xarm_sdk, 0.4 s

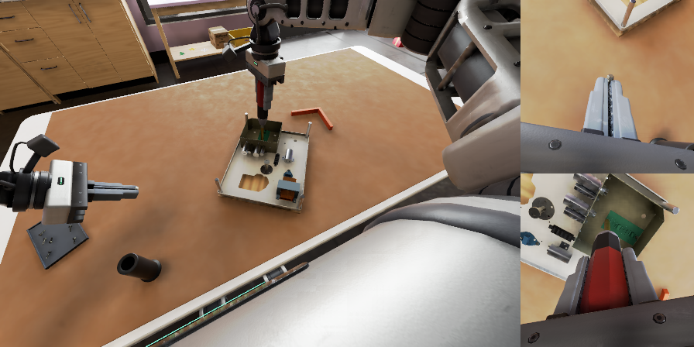R 532 -240 947, 0 1 -100, 100 9 0, 32. L 409 143 901, 6 -73 -68, -100 -8 0, 2. Base. Head -25 54. Camera 106 -31 1248, 53 -25 -81, -42 -91 0
right.set_servo_cartesian([531.7, -240.2, 947.0, -179.9, -0.8, 95.1])
right.set_gripper_position(244)
left.set_servo_cartesian([409.4, 143.2, 900.9, 179.8, -47.0, -85.0])
left.set_gripper_position(14)
base.move(0.0, 0.0, 0.0)
head.move(-25.1, 54.1)

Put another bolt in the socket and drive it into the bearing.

right.set_servo_cartesian([532.1, -239.6, 938.7, -179.9, -0.8, 95.1])
right.set_gripper_position(2)
left.set_servo_cartesian([409.0, 143.3, 901.3, 179.8, -47.0, -85.0])
left.set_gripper_position(3)
base.move(0.1, 0.0, 0.0)
head.move(-24.9, 54.1)
